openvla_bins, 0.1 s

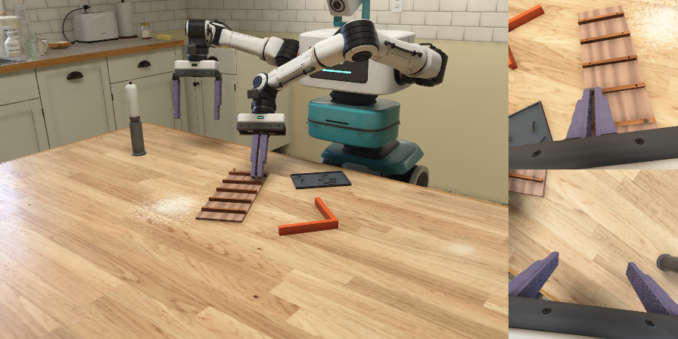R -177 -167 1557, -2 99 13, -97 -5 22, 117. L 8 12 1338, -10 95 -29, -97 -3 23, 6. Base. Camera 1275, -3 -94 -35

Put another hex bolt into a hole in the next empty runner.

128 128 128 128 128 128 234 128 129 128 128 128 128 10 128 128 128
